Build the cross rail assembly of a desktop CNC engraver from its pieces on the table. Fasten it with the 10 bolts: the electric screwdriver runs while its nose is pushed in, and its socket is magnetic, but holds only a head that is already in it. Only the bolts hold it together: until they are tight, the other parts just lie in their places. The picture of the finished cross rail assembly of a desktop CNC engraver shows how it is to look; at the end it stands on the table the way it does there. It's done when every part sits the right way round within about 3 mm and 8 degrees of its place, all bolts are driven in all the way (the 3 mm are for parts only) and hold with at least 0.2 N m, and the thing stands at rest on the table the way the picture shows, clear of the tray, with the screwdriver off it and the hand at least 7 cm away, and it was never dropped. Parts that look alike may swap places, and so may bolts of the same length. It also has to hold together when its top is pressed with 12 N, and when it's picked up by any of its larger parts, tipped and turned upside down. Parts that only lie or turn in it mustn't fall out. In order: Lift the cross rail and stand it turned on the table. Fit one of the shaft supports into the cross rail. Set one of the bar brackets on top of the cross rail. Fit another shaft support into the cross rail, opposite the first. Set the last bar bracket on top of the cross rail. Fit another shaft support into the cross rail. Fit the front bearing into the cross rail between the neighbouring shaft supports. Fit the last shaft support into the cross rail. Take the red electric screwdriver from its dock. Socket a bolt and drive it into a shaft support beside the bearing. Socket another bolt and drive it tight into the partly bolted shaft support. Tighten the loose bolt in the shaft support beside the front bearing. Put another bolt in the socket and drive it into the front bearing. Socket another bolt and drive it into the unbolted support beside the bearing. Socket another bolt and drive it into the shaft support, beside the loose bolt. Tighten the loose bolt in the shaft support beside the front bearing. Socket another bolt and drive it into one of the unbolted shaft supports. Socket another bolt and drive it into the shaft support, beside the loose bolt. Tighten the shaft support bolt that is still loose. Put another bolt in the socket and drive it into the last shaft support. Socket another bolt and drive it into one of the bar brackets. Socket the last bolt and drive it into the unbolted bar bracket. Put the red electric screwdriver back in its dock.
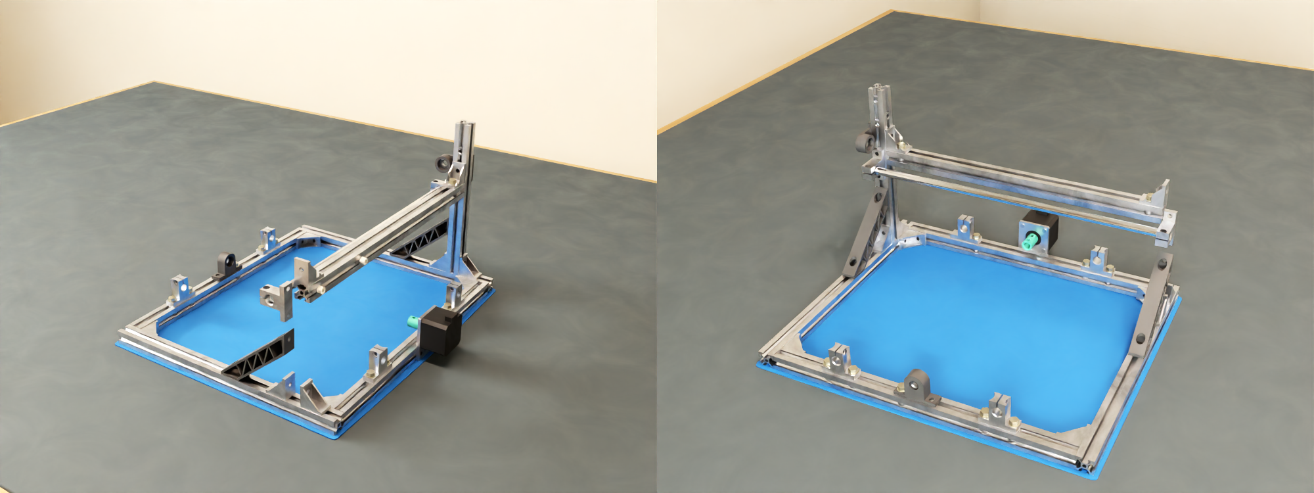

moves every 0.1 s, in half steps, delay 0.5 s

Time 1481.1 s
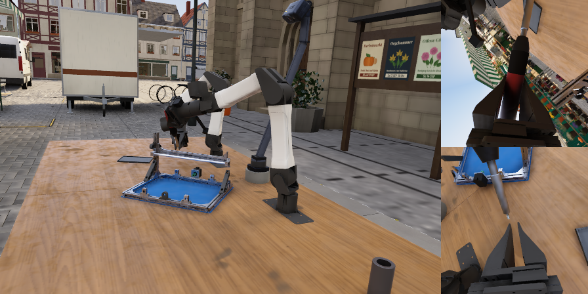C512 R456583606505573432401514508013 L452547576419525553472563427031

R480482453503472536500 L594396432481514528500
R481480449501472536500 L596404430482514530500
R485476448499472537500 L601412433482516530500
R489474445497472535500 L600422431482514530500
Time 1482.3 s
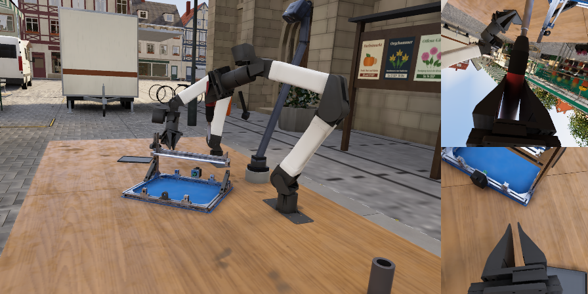C512 R453577586498574432409470470013 L495523543425535557445514418031

R529448431482470532500 L495478503512498518500
R535446430482470532500 L493470507
R539442433480470531500
R546440436478470531500
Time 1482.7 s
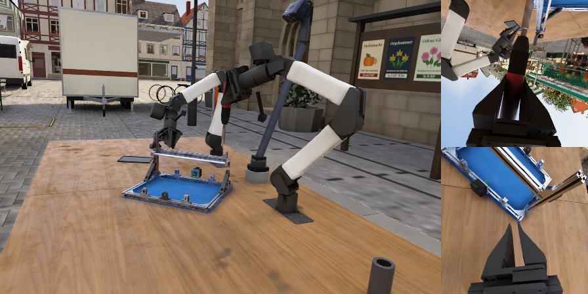C512 R455572575497569428423452457013 L506525536428537559439505421031

R551440441477470529500
R558442441475468528500
R561444441475468528500
R559454439477468529500
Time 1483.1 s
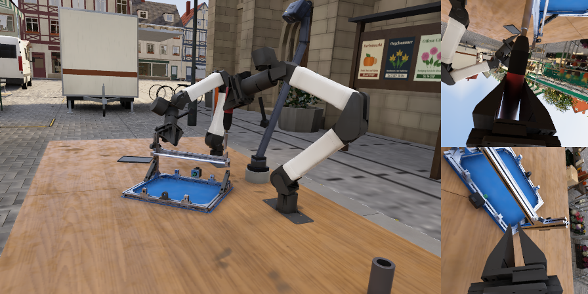C512 R461566564500562422441437450013 L507529535428538558439505421031

R553468438479468529500
R550484435481468528500
R551498430483466526500
R557508431483466526500
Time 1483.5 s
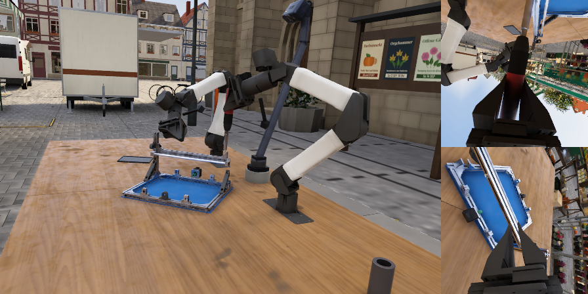C512 R470558554505553416460424449013 L508529535428538558439505421031

R563510430483466526500
R568510433481468526500 L487450509
R571512437480468524500
R564510444482472522500
